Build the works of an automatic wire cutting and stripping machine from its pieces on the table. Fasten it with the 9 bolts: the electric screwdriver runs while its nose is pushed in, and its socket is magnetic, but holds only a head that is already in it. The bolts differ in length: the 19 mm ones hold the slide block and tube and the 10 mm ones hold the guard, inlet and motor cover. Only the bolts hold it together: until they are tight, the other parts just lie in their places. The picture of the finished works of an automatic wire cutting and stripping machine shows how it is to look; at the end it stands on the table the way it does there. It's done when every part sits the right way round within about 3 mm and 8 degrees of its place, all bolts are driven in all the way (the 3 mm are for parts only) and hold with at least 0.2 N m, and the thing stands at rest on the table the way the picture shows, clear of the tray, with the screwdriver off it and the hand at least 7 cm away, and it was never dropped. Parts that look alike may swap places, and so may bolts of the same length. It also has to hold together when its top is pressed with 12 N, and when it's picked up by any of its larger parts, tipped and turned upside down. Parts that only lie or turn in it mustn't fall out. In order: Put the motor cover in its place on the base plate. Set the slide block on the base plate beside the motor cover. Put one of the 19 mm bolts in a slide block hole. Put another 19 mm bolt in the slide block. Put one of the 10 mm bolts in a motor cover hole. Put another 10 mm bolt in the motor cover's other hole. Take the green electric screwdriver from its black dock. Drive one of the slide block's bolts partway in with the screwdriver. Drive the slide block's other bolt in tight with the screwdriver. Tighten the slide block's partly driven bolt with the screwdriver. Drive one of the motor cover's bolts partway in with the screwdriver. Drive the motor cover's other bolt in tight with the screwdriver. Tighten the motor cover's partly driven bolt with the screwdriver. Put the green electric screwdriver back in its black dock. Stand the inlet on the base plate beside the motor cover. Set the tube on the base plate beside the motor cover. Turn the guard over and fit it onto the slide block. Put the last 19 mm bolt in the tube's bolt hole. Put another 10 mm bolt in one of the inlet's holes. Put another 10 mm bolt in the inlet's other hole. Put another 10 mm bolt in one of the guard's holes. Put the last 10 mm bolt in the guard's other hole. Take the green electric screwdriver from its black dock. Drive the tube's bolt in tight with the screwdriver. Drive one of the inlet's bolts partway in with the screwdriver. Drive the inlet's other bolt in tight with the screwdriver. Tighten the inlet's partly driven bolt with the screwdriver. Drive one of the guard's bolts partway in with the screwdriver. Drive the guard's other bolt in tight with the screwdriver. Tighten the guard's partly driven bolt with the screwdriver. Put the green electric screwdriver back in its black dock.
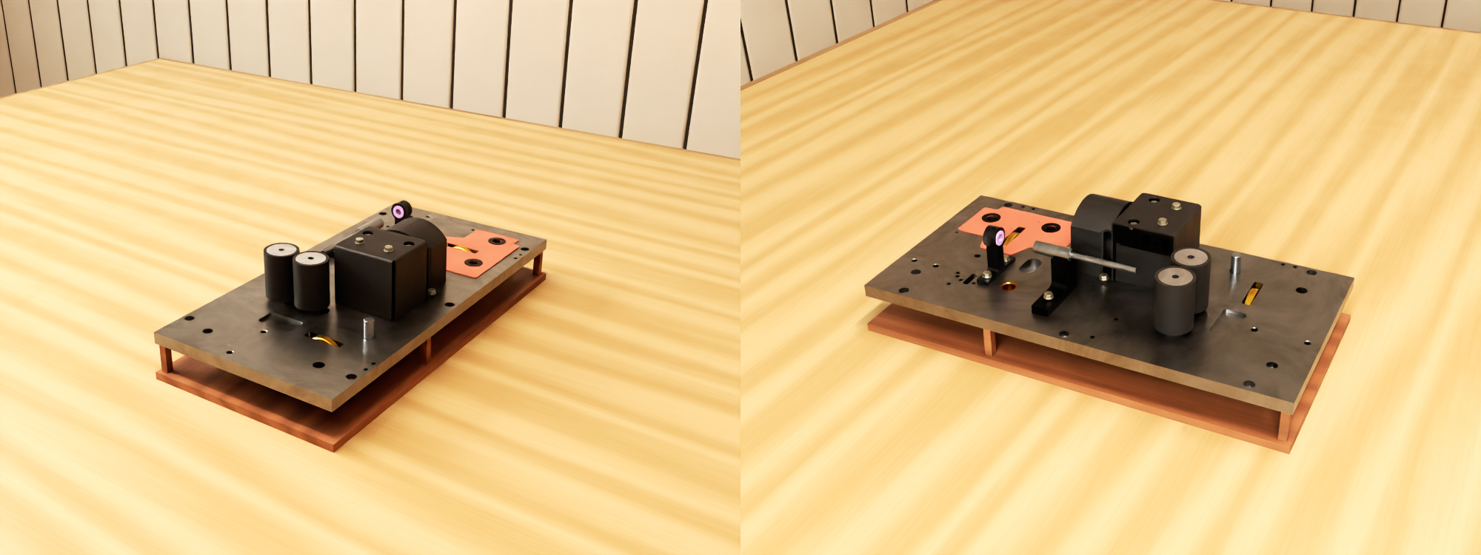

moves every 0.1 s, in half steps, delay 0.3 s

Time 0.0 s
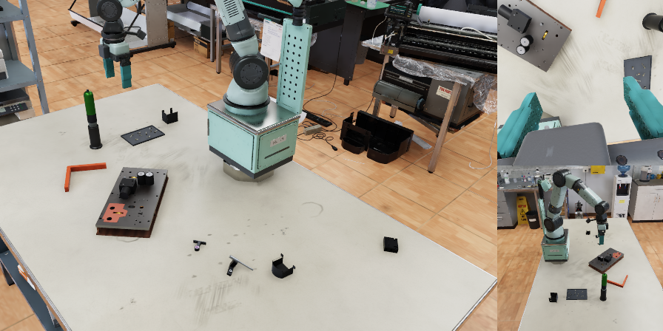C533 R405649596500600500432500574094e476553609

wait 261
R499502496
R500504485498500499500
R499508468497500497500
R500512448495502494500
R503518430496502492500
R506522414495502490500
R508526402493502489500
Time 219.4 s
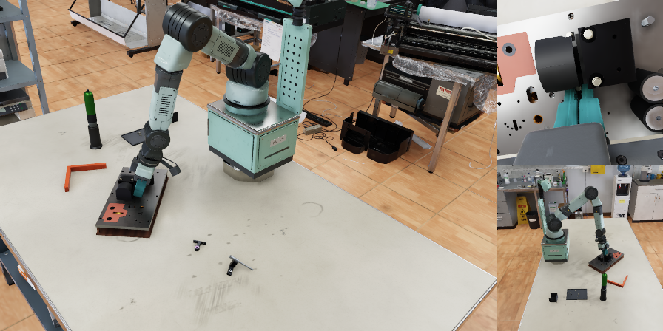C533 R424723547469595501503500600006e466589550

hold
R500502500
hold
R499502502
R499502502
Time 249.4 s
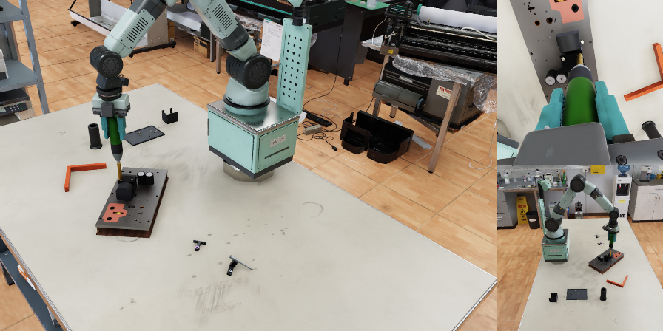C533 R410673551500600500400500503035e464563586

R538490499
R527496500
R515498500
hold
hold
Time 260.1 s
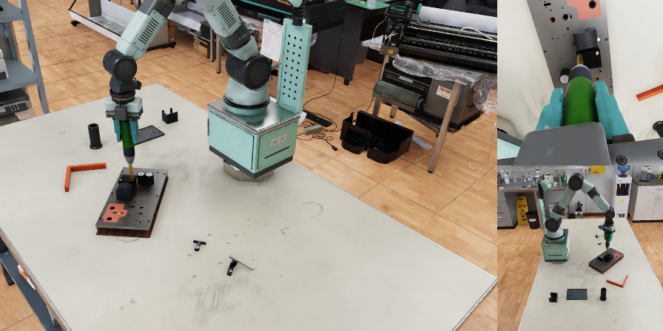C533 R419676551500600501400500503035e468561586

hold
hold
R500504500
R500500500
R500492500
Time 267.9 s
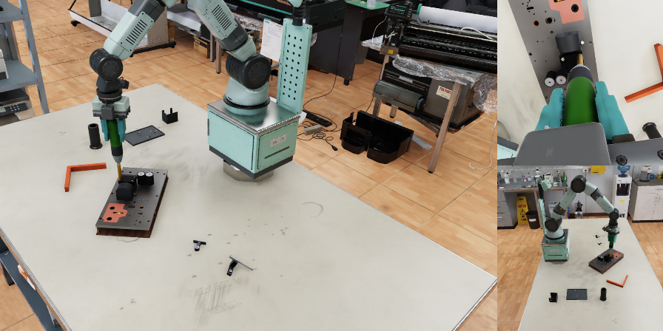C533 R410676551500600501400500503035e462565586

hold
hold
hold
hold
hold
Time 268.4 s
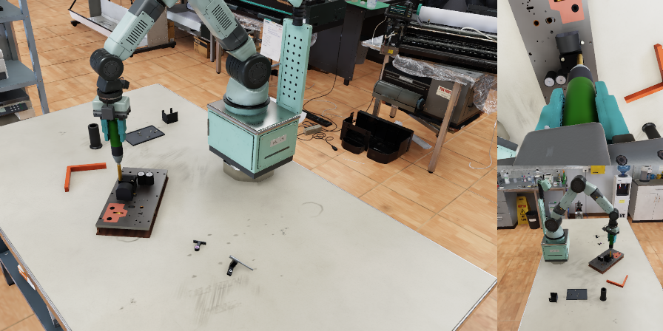C533 R410676551500600501400500503035e462564586

hold
hold
hold
hold
hold
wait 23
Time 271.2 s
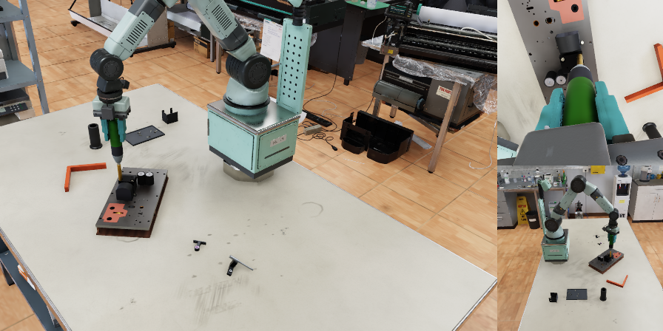C533 R410676551500600501400500503035e462564586

hold
hold
hold
hold
hold
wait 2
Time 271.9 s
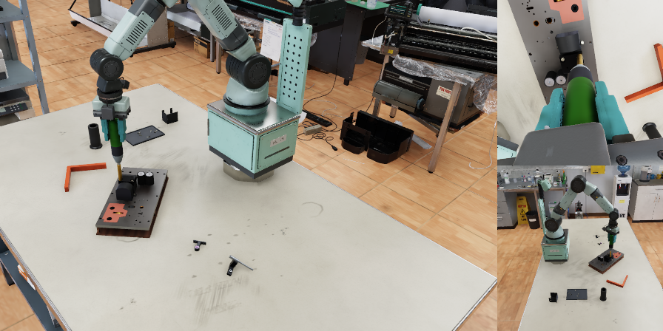C533 R410676551500600501400500503035e462564586

hold
hold
hold
hold
R500504500
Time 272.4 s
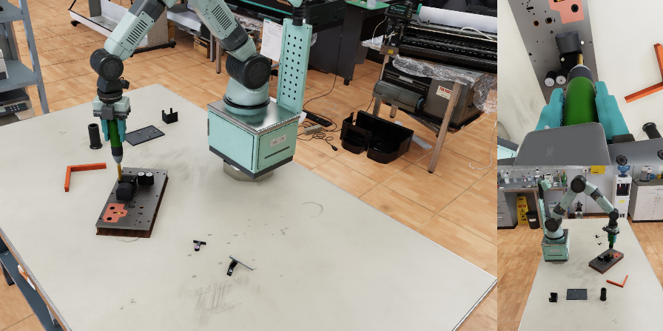C533 R410676551500600501400500503035e462564586

R500502500
R500498500
R503490499
R509484497
R522478490
R536478484
R543490482
R545502483
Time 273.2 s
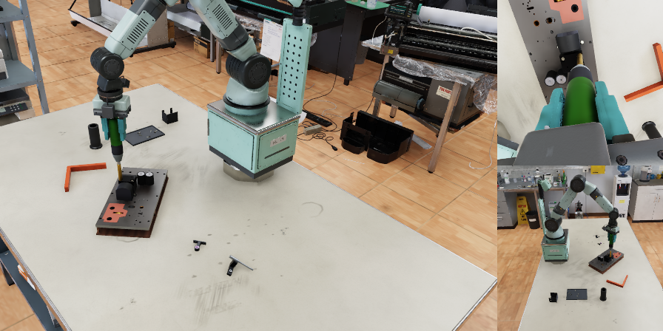C533 R411674551499600501400499503035e464564586

R534512486
R521516492
R508514496
R501508498
hold
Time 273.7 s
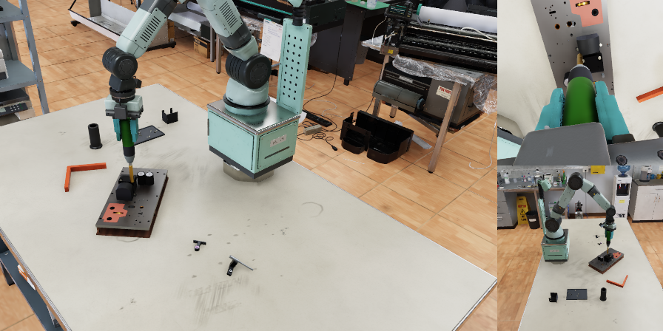C533 R421673547499600500400499503035e469561586

hold
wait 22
R500500500
R500504500
R500506500
R499508502
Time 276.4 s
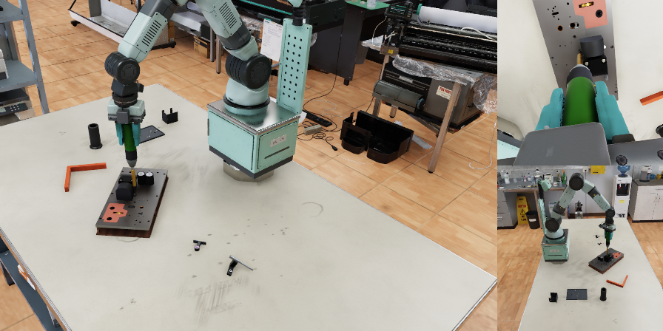C533 R422676546500600500400500503035e468562584

R497510501
R498510499
R501508498
R500508500
R498508499
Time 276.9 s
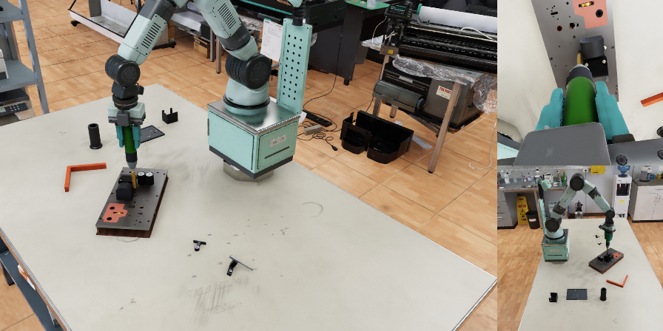C533 R422678546500600500400500503035e467563584

R498508499
R500508500
R500508500
R500508500
R498506499
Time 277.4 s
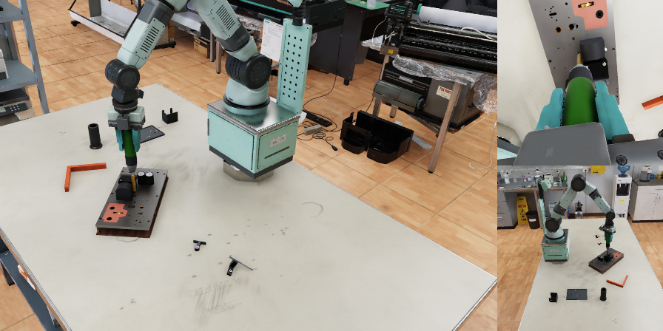C533 R422681546500600500400500503035e466564582

R497504501
R497502501
R500502500
R502502501
R502504501
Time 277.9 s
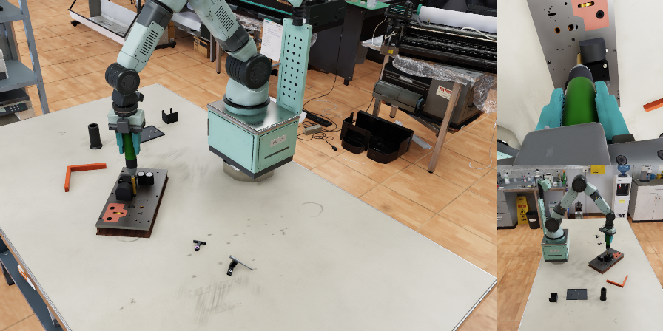C533 R421684546500600500400500503035e465565582

hold
R499504502
R499506502
hold
hold
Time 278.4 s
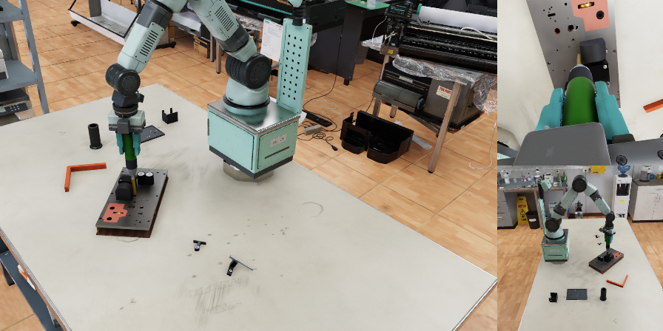C533 R422684546499600500400499503035e464565582

R501506503
hold
hold
hold
hold
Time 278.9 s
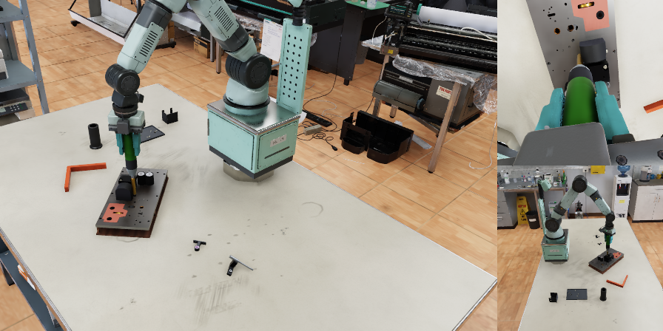C533 R422684546500600500400500503035e464565582

hold
hold
R499506502
hold
hold
hold
R502508501
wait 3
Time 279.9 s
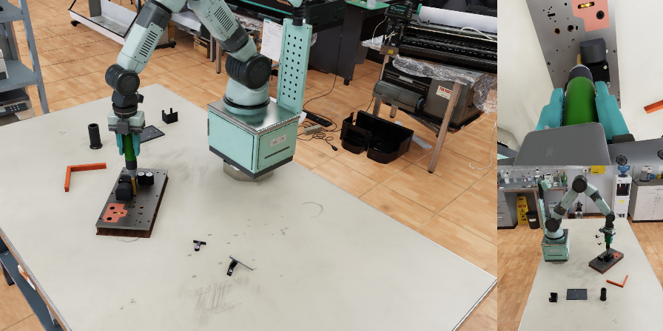C533 R421684546500600500400500503035e464565582

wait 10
R501506504
R501504504
R501504504
R503504505
hold
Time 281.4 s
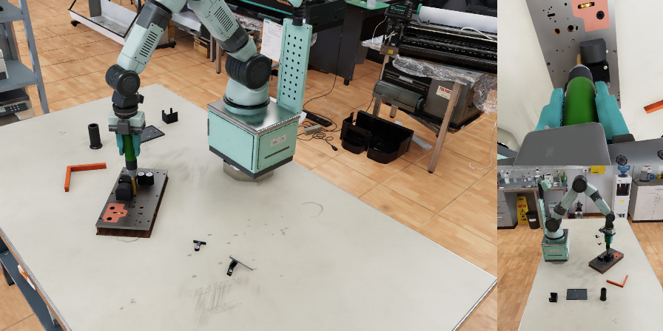C533 R422685546500600500400500503035e464565582

hold
R502506507
hold
hold
hold
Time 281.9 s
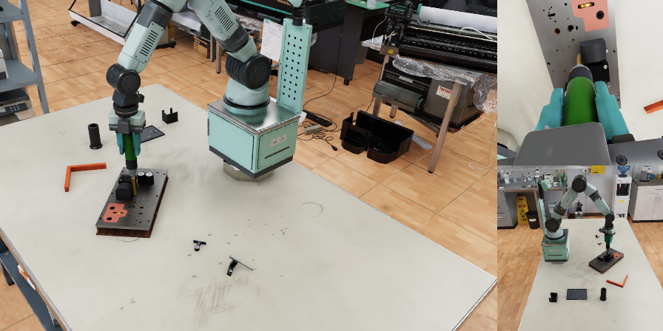C533 R422684547499600499400499503035e464565582

R501506503
hold
R501508503
R502508501
hold
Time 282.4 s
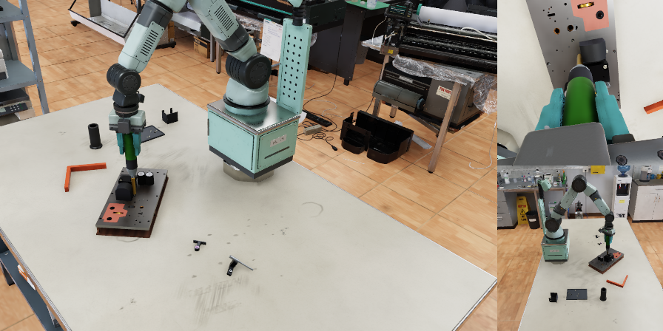C533 R422684547499600499400499503035e464565582

R500506500
hold
R502506501
hold
hold
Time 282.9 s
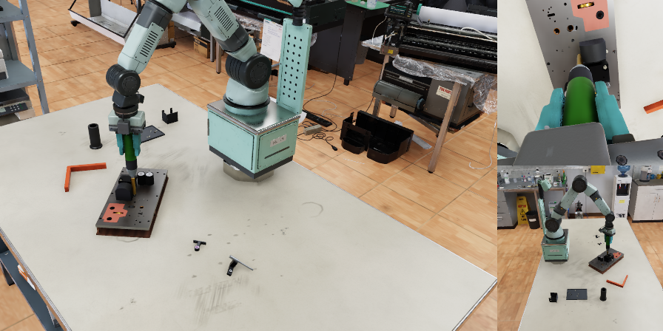C533 R421685546499600500400499503035e464565582

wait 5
R501506503
R503506505
hold
R503506505
hold
